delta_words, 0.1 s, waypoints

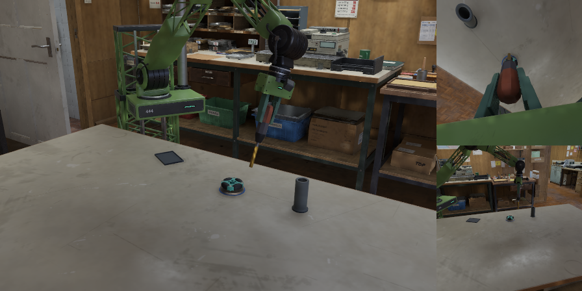R 138 359 1150, -27 95 -15, -81 -31 -51, 31. Base. Camera 599, 0 35 94, 100 0 0

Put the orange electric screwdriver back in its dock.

R right 30 up 12 near 30 tipaway 3 tipright 5 close 31 B500500500
